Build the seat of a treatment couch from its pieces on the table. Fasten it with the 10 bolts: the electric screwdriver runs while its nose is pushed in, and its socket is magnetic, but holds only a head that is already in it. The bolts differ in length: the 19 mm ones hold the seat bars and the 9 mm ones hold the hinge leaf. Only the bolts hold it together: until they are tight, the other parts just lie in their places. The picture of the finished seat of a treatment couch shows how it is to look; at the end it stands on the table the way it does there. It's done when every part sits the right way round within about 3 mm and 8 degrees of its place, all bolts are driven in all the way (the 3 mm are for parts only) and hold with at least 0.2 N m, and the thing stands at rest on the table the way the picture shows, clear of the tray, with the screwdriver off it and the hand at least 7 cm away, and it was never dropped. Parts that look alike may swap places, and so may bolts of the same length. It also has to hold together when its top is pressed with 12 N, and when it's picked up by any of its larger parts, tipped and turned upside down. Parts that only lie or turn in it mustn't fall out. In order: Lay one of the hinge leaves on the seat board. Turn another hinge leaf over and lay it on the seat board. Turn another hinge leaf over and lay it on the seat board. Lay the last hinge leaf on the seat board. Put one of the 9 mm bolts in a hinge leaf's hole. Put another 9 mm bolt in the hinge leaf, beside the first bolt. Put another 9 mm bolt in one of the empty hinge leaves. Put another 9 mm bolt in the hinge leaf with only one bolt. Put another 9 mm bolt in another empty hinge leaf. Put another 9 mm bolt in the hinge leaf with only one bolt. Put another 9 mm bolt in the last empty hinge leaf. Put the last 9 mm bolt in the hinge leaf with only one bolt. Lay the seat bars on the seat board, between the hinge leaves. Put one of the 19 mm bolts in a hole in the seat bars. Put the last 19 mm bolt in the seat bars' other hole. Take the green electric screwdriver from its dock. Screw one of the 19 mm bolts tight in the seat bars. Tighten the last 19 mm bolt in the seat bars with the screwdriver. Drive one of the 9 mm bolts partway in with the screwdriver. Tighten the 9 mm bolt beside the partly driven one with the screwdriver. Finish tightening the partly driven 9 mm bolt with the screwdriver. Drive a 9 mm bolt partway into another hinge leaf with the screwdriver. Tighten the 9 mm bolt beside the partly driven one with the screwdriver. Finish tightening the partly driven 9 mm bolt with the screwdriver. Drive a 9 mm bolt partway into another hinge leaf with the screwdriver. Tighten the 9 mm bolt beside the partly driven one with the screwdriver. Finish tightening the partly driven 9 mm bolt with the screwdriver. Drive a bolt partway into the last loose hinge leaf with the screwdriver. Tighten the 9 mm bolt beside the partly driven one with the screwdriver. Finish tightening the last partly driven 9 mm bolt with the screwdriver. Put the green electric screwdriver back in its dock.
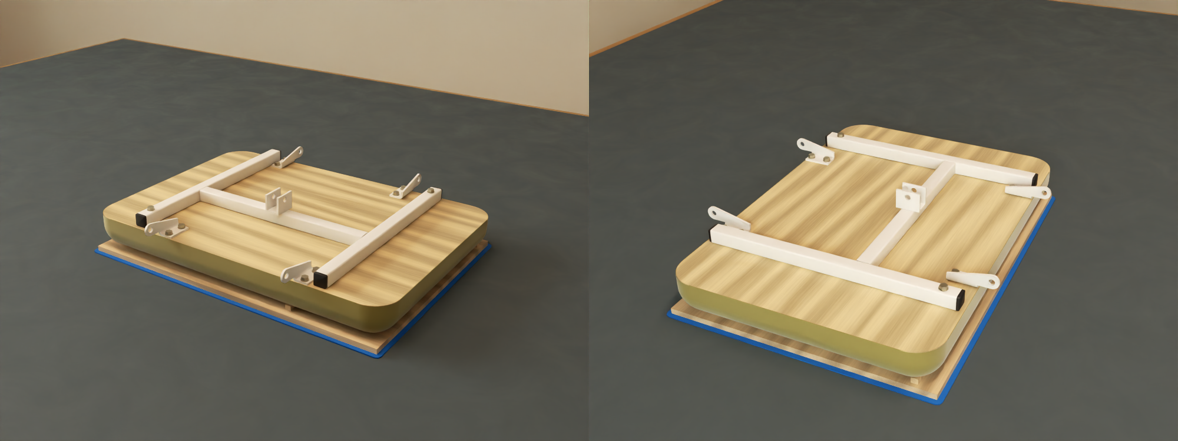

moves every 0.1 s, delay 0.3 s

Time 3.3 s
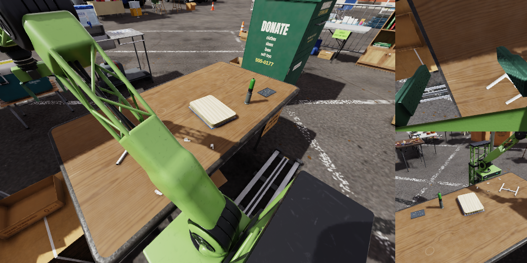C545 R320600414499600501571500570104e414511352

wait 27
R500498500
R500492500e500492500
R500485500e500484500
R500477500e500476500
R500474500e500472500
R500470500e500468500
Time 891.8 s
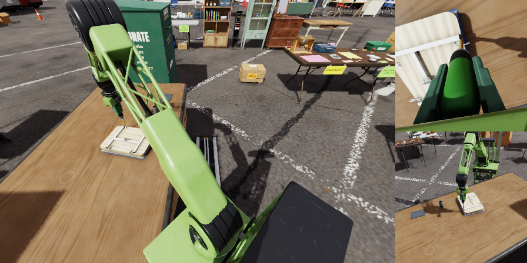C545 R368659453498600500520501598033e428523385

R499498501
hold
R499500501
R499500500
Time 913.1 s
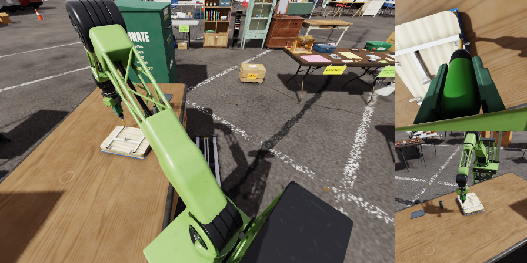C545 R368659453499600499520501598033e427523385

hold
hold
hold
hold
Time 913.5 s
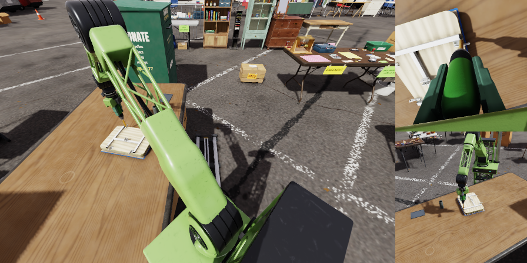C545 R368660453499600499520501598033e427524385

hold
hold
hold
R500504500
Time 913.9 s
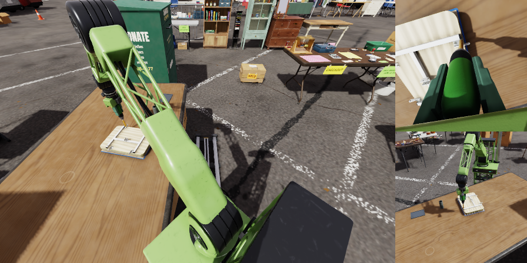C545 R368660453499600499520501598033e427524385

hold
hold
hold
hold
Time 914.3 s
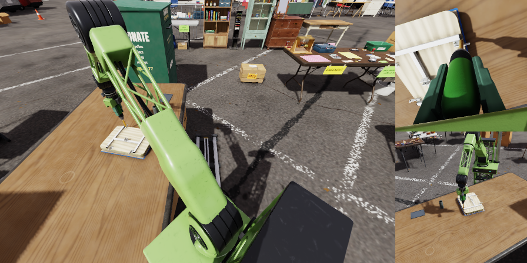C545 R368660453499600499520501598033e427524385

hold
hold
hold
hold
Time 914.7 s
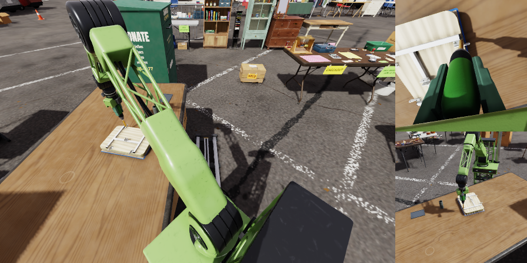C545 R368660453499600499520501598033e427524385

hold
hold
hold
R500504500
